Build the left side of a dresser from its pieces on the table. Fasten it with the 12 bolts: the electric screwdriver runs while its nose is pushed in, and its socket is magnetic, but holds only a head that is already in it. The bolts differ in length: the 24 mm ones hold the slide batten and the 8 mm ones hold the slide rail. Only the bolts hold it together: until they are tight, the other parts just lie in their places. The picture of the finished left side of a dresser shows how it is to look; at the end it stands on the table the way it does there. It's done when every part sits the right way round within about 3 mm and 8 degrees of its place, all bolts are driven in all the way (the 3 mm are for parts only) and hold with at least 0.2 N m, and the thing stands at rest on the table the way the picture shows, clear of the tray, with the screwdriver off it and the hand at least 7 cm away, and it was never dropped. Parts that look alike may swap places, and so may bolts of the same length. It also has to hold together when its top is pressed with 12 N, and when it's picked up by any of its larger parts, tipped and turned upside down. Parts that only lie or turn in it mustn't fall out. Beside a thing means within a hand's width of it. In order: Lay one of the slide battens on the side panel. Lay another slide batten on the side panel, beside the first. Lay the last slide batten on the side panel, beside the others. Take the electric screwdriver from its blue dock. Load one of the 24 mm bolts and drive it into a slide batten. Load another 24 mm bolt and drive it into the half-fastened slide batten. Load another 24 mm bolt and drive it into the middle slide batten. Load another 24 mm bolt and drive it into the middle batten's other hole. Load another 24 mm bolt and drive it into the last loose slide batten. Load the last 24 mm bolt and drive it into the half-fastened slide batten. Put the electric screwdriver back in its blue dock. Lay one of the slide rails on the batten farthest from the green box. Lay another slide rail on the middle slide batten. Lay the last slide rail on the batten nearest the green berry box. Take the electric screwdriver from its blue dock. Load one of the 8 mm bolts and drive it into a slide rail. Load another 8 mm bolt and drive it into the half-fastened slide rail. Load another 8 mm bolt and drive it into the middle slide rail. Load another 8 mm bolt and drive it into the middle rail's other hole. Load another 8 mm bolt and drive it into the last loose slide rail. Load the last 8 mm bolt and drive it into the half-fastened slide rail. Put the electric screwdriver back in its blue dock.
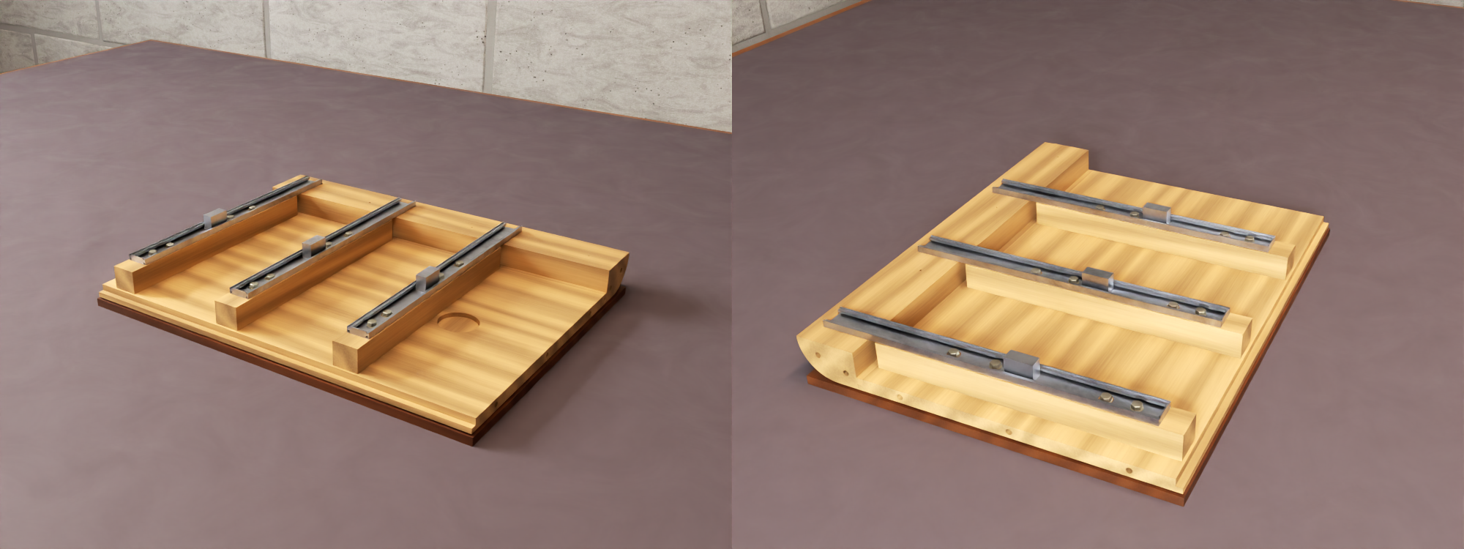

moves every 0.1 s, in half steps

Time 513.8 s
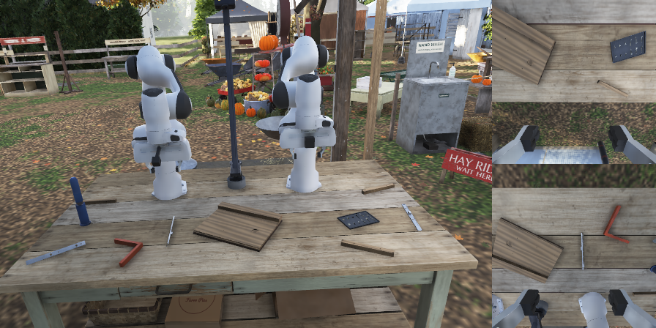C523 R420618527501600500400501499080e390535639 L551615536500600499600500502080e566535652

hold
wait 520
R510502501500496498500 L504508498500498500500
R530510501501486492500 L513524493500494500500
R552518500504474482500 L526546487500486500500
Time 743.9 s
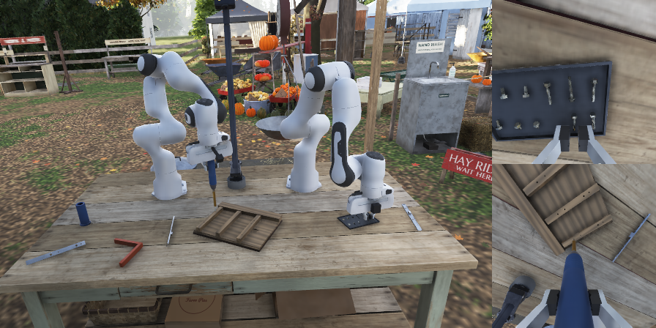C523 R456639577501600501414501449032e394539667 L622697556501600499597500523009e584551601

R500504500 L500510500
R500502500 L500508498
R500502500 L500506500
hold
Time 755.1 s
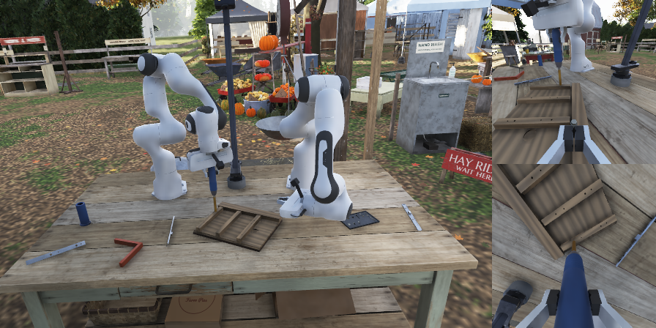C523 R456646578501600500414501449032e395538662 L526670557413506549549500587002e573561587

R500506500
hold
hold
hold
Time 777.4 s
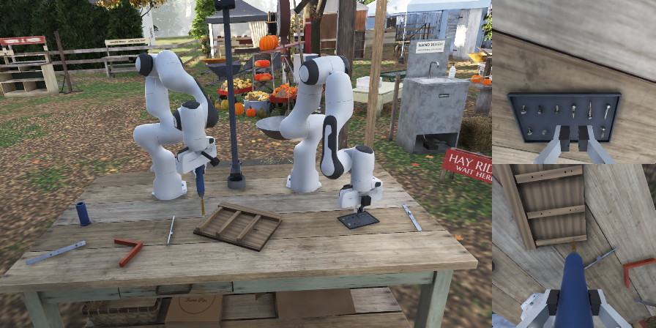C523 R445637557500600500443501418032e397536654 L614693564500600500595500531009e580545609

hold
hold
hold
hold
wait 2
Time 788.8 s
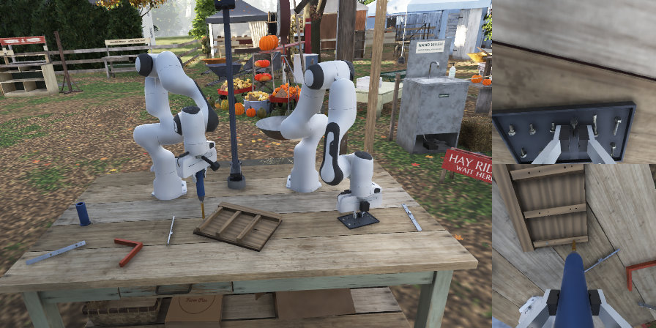C523 R445641557500600500443501418032e397536652 L613699564501600500597500524009e584550603

hold
hold
hold
hold
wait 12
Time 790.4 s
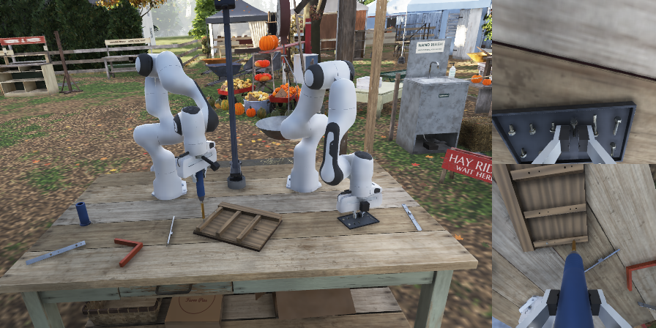C523 R445641557500600500443501418032e397536652 L613699564501600500597500524009e584550603

hold
hold
hold
hold
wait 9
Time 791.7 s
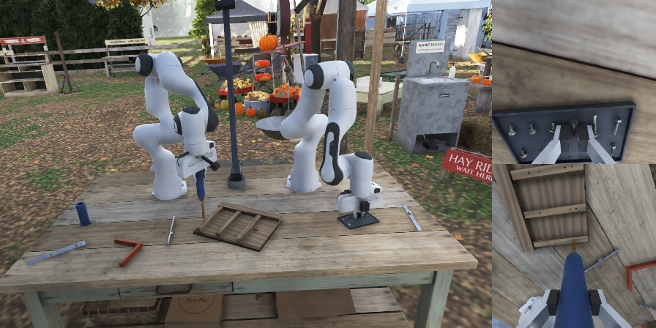C523 R445641557500600500443501418032e397536652 L613699564501600500597500524009e584550603

hold
hold
hold
hold
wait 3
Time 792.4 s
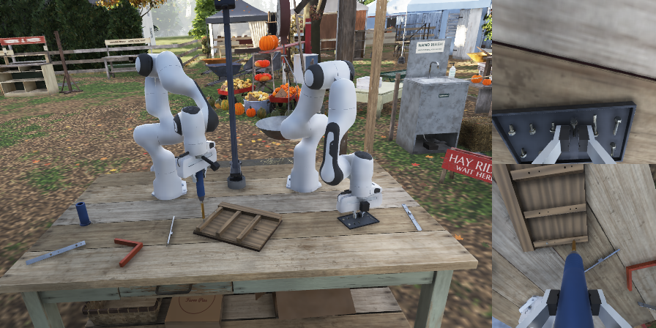C523 R445641557500600500443501418032e397536652 L613699564501600500597500524009e584550603

hold
R500500500 L500500500500500500491
R500506498
R500510498
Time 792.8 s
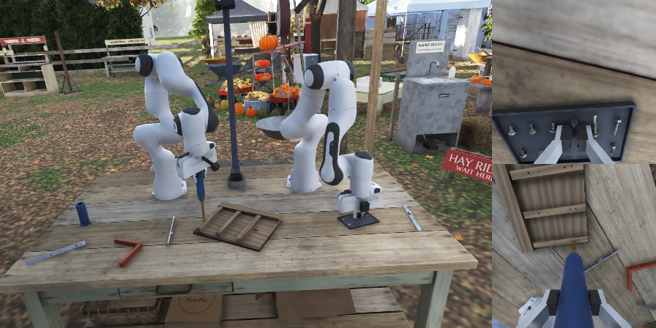C523 R445642557500600500443501418032e397536651 L613699564501600500597500524002e584550603

R500510500
R500508500
R500506500
L500494500
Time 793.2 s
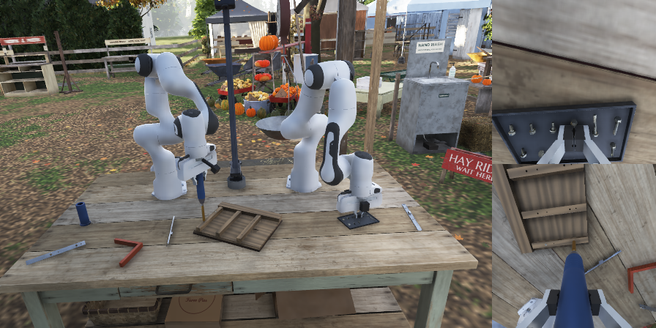C523 R445644557500600500443501418032e398536650 L613699564500600500597500524002e584550603

R500502500 L500482500
R500504500 L490466499504498504500
R500506502 L470454499509492513500
R500508502 L444450496514486522500
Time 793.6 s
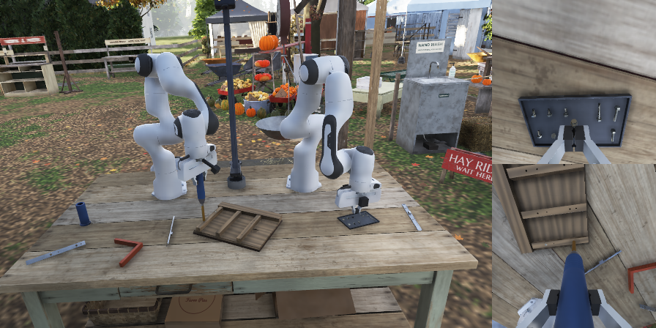C523 R445645557500600501443501418032e398536649 L611693564496600502596503527002e580545609

R500508500 L420456495521480531500
L406466493528476537500
R500506502 L400472493533474542500
L400476493535474544500
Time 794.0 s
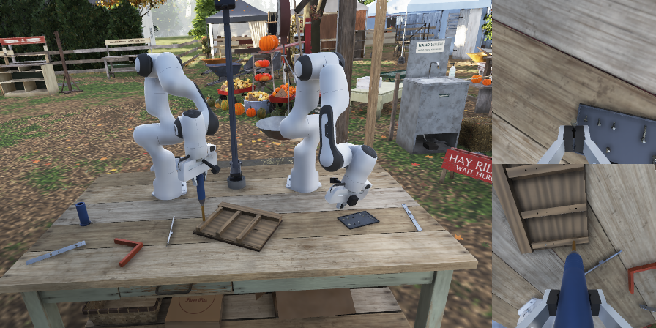C523 R445645557500600501443500418032e398536649 L589685563467592519586521547002e576542616

R500506504 L404478493537476542500
R498506502 L408480494541476543500
L410480492544478541500
R498506500 L410478492546478539500
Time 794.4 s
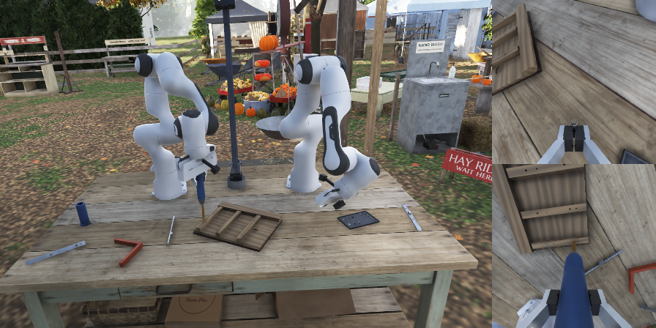C523 R445645557501600500443501418032e398536649 L570680561439571535569526568002e577545609

R498506500 L408476492546480539500
L406478491548482540500
R500506500 L407478489550486538500
R502506500 L405478489548488536500
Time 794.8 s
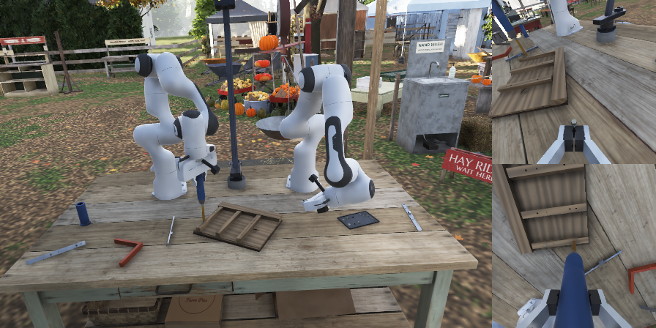C523 R445645557500600501443501418032e398536649 L550675559420538546554515583002e578552598

R502506500 L401476489547490533500
L404478491541494529500
L412480492534496524500
R498506502 L430486494522496517500
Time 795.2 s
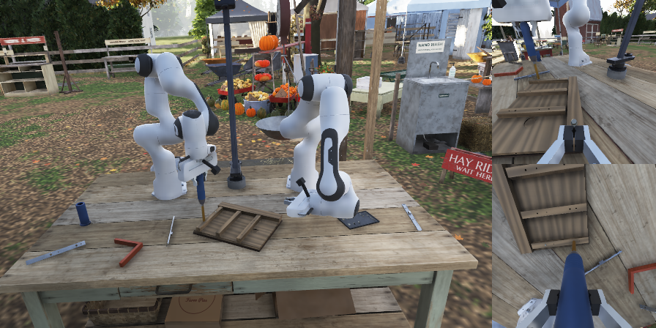C523 R445645557500600501443501418032e398536649 L531670558413509549550501587002e577560589

L450490496511498507500
L472494499
R500506500 L488498499
hold
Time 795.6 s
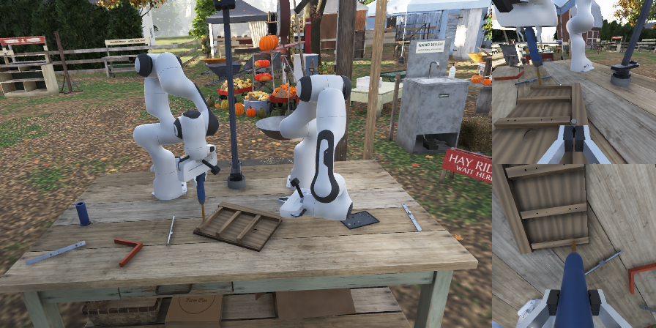C523 R445645557500600501443501418032e398536649 L526669557413506549549500587002e575561587

R500506502
R500506502
hold
hold
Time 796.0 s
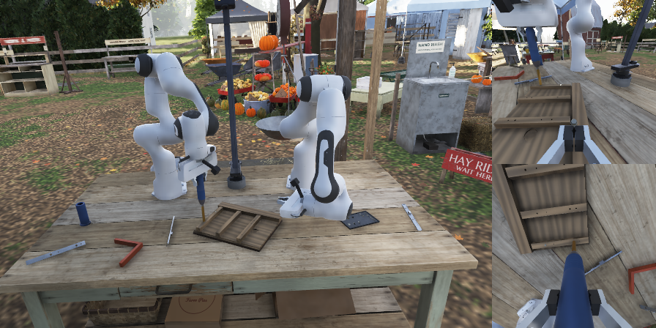C523 R445646557500600500443501418032e398536649 L526670557413506549549500587002e576561587

hold
R498508502
hold
hold
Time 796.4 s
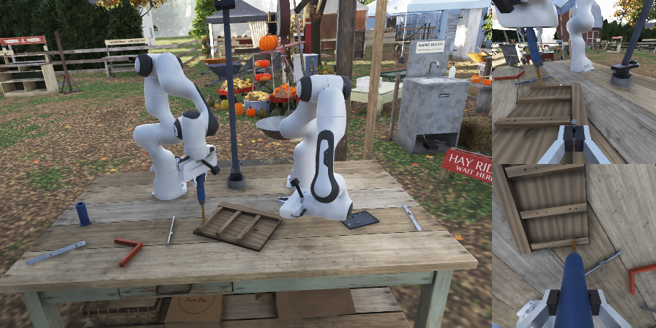C523 R445646557501600500443501418032e398536649 L526670557413506549549500587002e576561587

R500506500
hold
hold
L500500500500500502500
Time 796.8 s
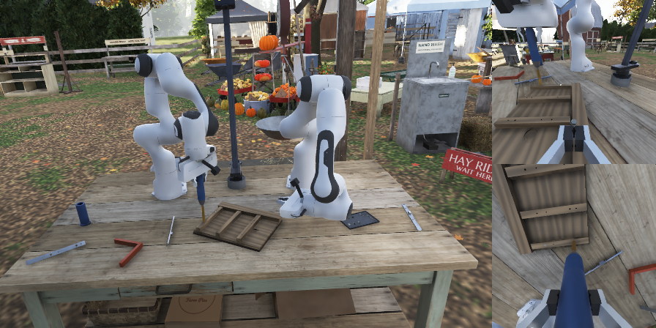C523 R445646557500600501443501418032e398536648 L526670557413506549549500587002e576561587

R500506502
hold
hold
R500506500
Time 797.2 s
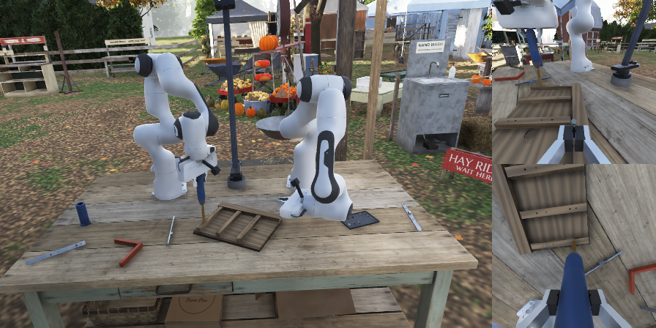C523 R445646557500600500443500418032e398536649 L526670557413506549549500587002e576561587

hold
hold
hold
hold
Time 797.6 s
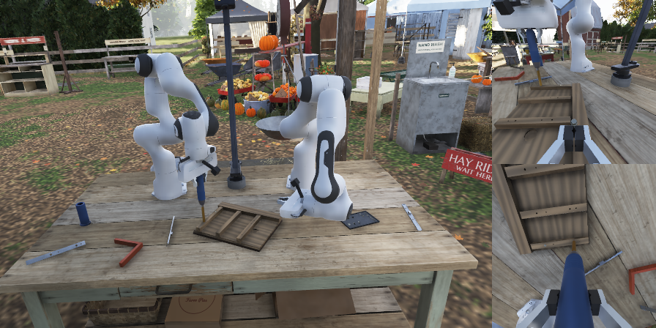C523 R445646557500600501443501418032e398536648 L526670557413506549549500587002e576561587

R500506502
hold
R500506502
hold
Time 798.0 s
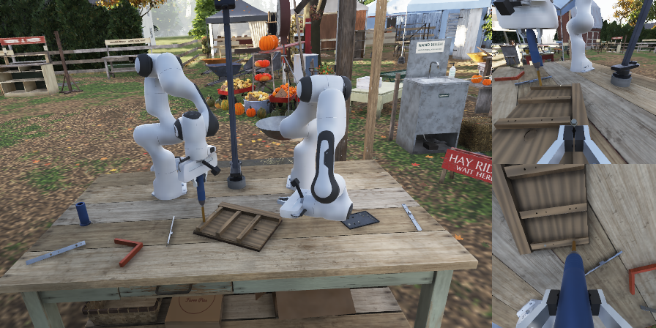C523 R445646557500600500443500418032e398536648 L526670557413506549549500587002e576561587

hold
R498508500
hold
hold
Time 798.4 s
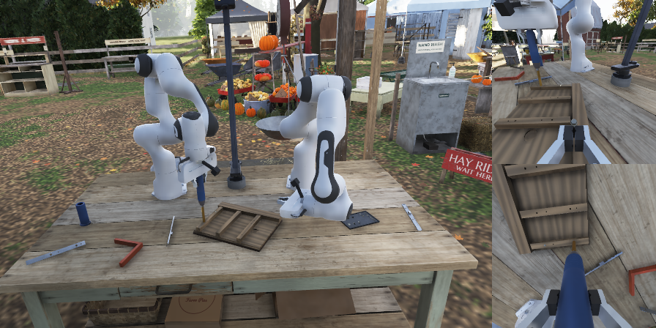C523 R445647557501600501444501417032e398536648 L526670557413506549549500587002e576561587

hold
R500506502
hold
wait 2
R500502500
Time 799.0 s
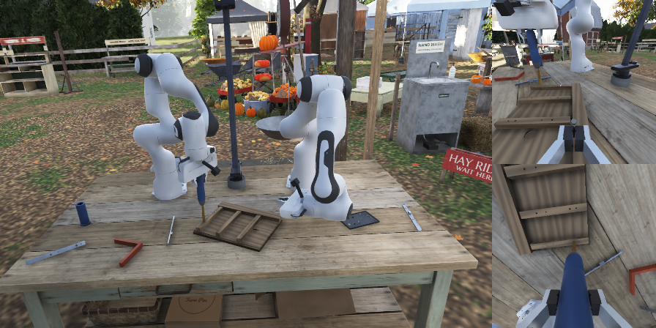C523 R445647557500600500443501418032e398536648 L526670557413506549549500587002e576561587

R500496500
R500494500
hold
R500500500
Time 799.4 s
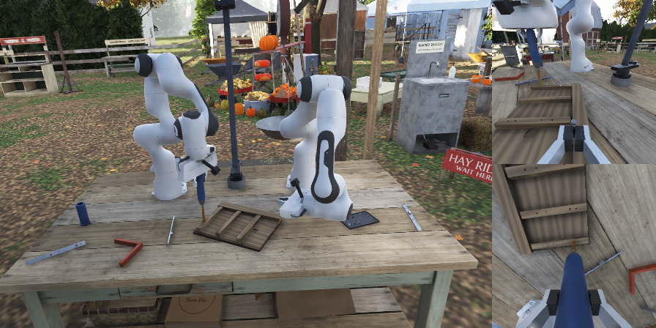C523 R445646557500600500443501418032e398536649 L526670557413506549549500587002e576561587

R500502500
R500504500
R500508500
hold
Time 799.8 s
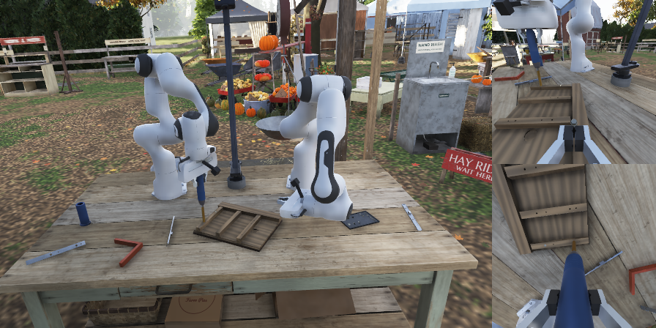C523 R445646557500600501443501418032e398536648 L526670557413506549549500587002e576561587

R500508500
hold
R498506502
R498506502
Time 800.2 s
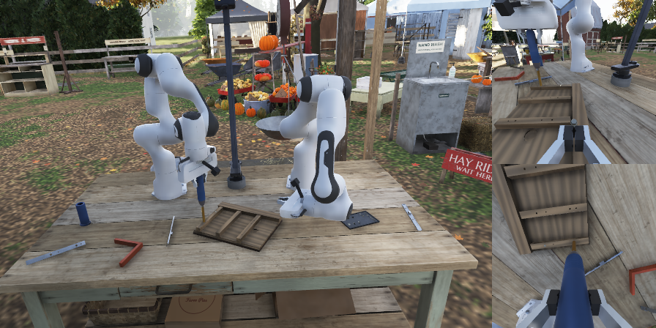C523 R445647557501600501443501418032e398536648 L526670557413506549549500587002e576561587

hold
hold
hold
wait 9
R500502502
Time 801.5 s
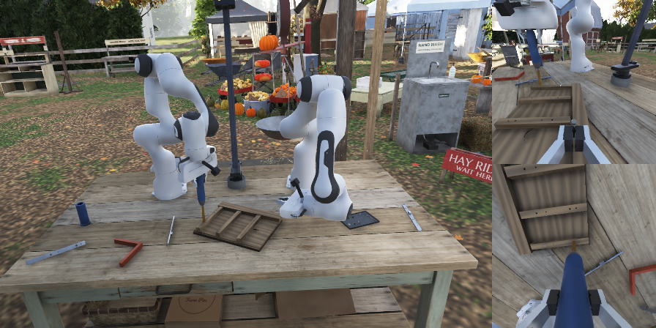C523 R445647557501600501443501418032e398536648 L526670557413506549549500587002e576561587

R500492502
R500484502
R500476500
R506460499
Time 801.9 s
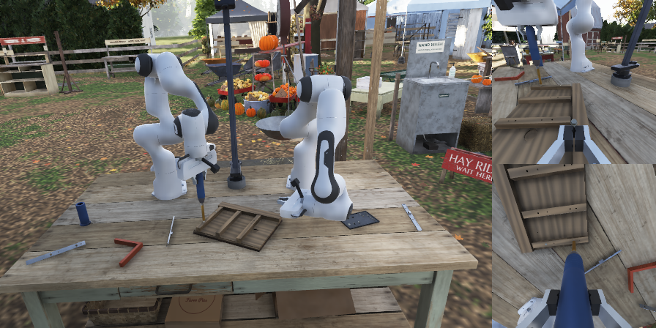C523 R445643557501600500443501418032e397536650 L526670557413505549549500587002e576561587

R520442500
R542434501
R569436498
R587450498
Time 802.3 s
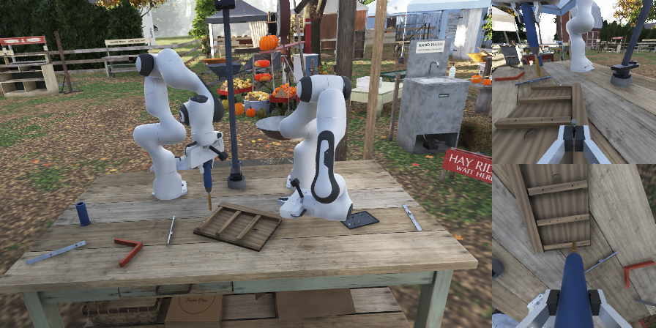C523 R456630557500600500443500418032e397536653 L526670557413506549549500587002e576561587

R597460499
R601466499
R601468499
R601470499
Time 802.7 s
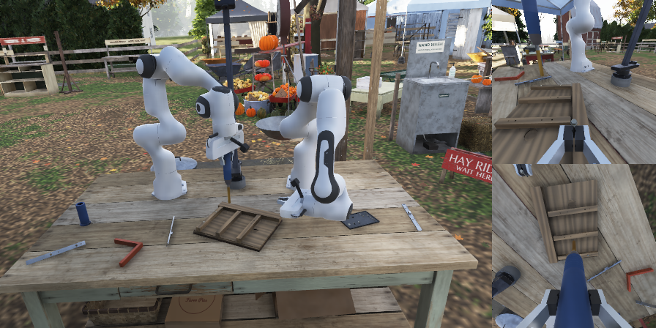C523 R477623557500600500443500418032e400536644 L526670557413506549549500587002e576561587

R601470499
R600472501
R601472499
R603474500
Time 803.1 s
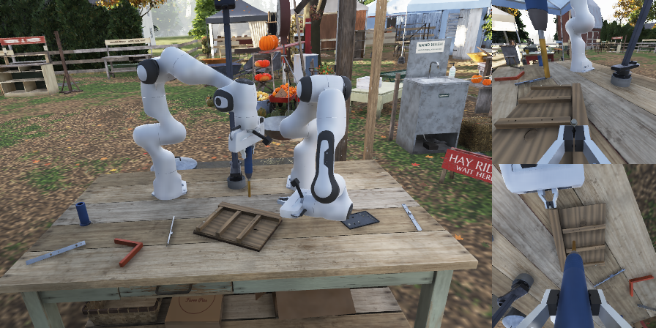C523 R496618557500600500443500418032e404538629 L526670557413506549549500587002e576561587

R601474497
R601476499e533536419
R597482501
R584496501
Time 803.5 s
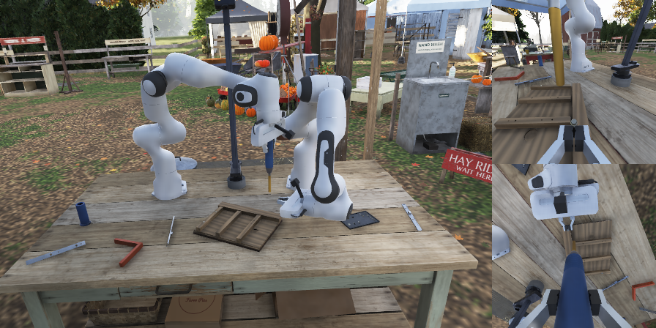C523 R520613557500600501443500418032e411546612 L526670557413506549549500587002e576561587

R560514501
R534524498
R514524498
R504516500
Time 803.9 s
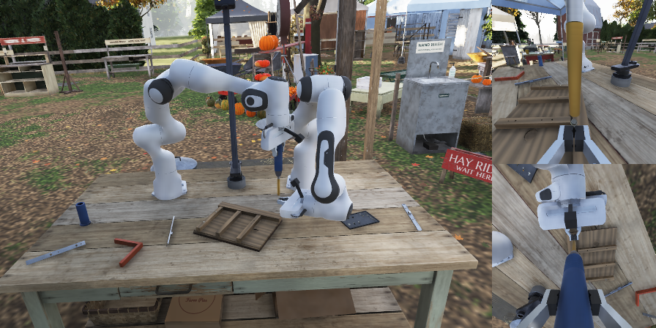C523 R526617557500600501443501418032e417551606 L526670557413506549549500587002e576561587

R500510500
R500504498
R500504498
hold
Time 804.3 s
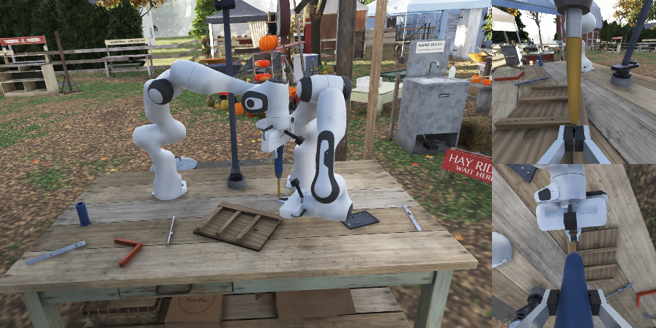C523 R526620557501600501443501418032e417551605 L526670557413506549549500587002e576561587

R500502500
hold
R498500500
hold
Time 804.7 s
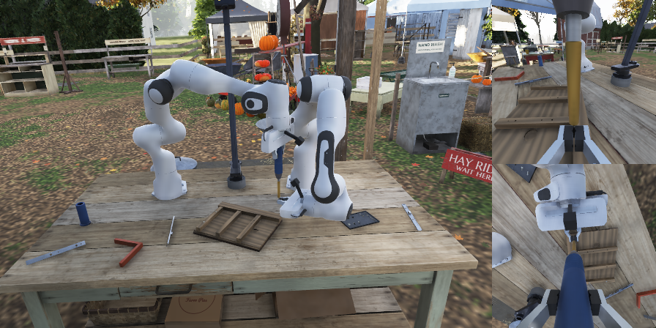C523 R526620557501600500443501418032e417551605 L526670557413506549549500587002e576561587

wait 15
R500500500
R500502500
R502504498
hold
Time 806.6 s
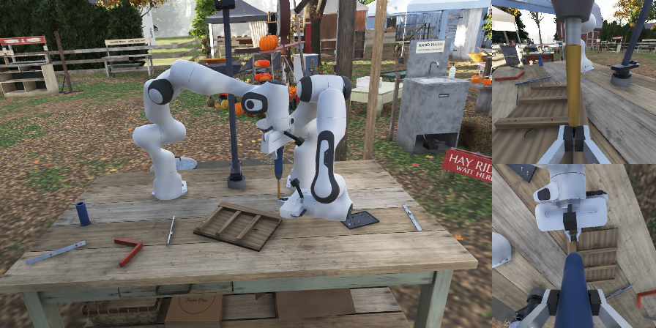C523 R526620556501600501443501418032e417552605 L526670557413506549549500587002e576561587

R502500498 L500498500
R502500498
hold
hold
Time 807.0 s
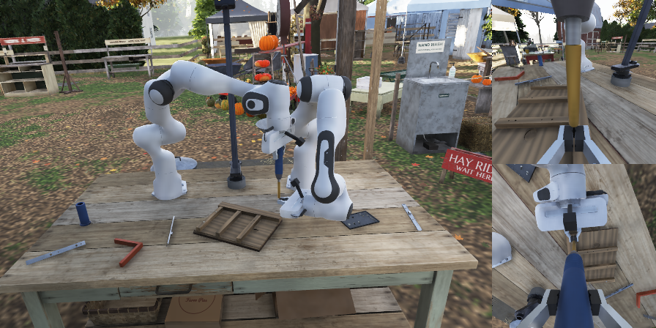C523 R527620556500600501443501418032e418552605 L526670557413506549549500587002e576561587

R498500502
hold
R498502502
R500502500
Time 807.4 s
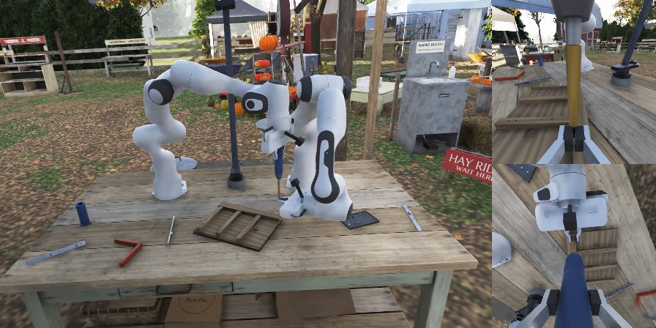C523 R526620557501600500443501418032e417552605 L526670557413506549549500587002e576561587

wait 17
R500504500
hold
R500508500
R500508500
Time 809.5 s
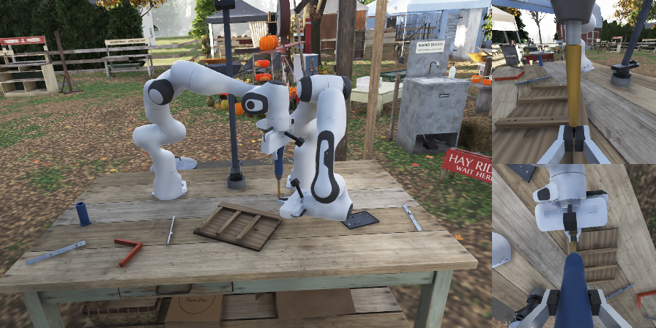C523 R526621556501600501443501418032e418552605 L526670557413506549549500587002e576561587

R500510500
hold
R500506500
hold
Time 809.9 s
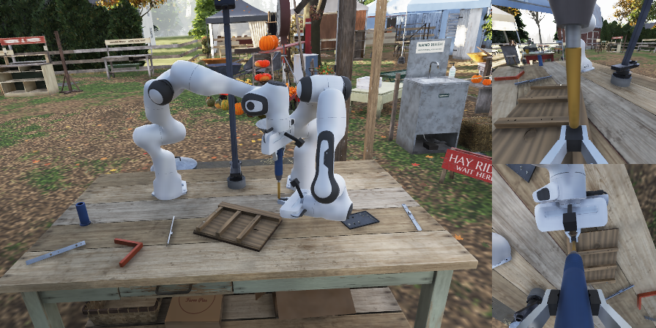C523 R526622556501600501443501418031e418552605 L526670557413506549549500587000e576561587

hold
R500506500
R498508498
hold
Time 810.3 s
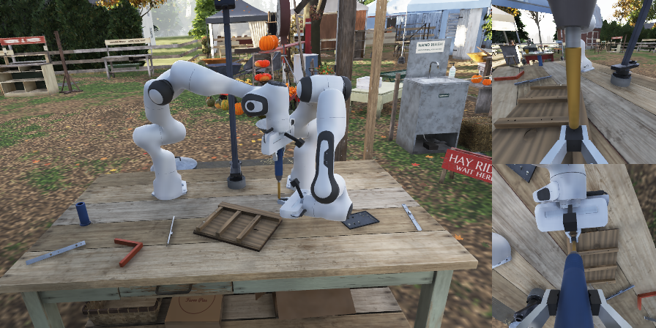C523 R526622556501600500443501418031e418552605 L526670557413506549549500587000e576562587

R500504500
R500498498
R500496498
hold
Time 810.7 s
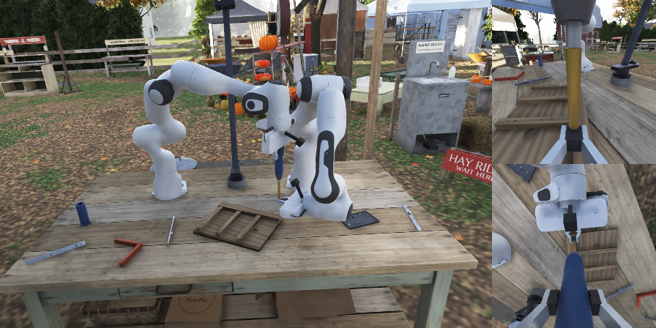C523 R527621556501600500443501418032e418552605 L526670557413506549549500587000e576561587

hold
hold
hold
hold
